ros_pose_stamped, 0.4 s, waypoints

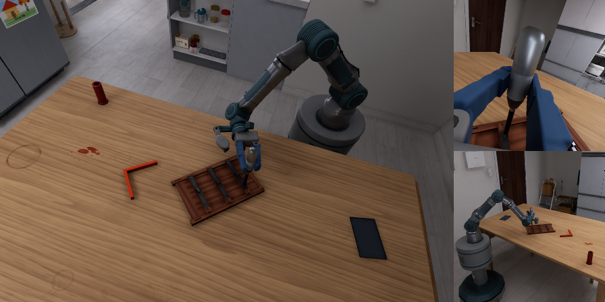R 608 -332 176, 92 40 -3, 40 -92 -1, 29. Base. Camera 1109 -304 887, -60 -12 -79, -31 95 9
pose: {position: {x: 0.6078, y: -0.3316, z: 0.1759}, orientation: {x: -0.704, y: -0.143, z: -0.681, w: 0.143}}
gripper: {position: 0.0289}
base: {forward: 0.0000, left: 0.0000, turn_left: 0.000}

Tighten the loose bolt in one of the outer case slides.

pose: {position: {x: 0.6073, y: -0.3299, z: 0.1712}, orientation: {x: -0.705, y: -0.144, z: -0.680, w: 0.143}}
gripper: {position: 0.0004}
